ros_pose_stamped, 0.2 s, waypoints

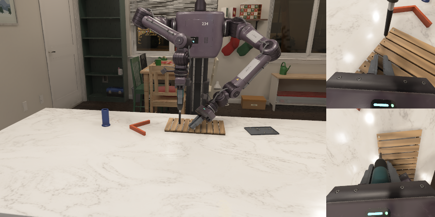R 515 -68 932, 0 0 -100, -100 0 0, 33. L 489 -7 789, 39 -67 -63, -87 -50 0, 12. Base. Camera 1741 43 1273, -94 -15 -30, -16 99 0
right_pose: {position: {x: 0.5150, y: -0.0677, z: 0.9318}, orientation: {x: -0.707, y: 0.707, z: -0.001, w: 0.000}}
right_gripper: {position: 0.0331}
left_pose: {position: {x: 0.4893, y: -0.0065, z: 0.7888}, orientation: {x: 0.780, y: -0.453, z: 0.374, w: 0.215}}
left_gripper: {position: 0.0119}
base: {forward: 0.0000, left: 0.0000, turn_left: 0.000}

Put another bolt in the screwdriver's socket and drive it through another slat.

right_pose: {position: {x: 0.5163, y: -0.0683, z: 0.9292}, orientation: {x: -0.707, y: 0.707, z: 0.000, w: 0.000}}
right_gripper: {position: 0.0000}
left_pose: {position: {x: 0.4879, y: -0.0049, z: 0.7832}, orientation: {x: 0.783, y: -0.455, z: 0.368, w: 0.213}}
base: {forward: 0.0002, left: 0.0001, turn_left: 0.000}
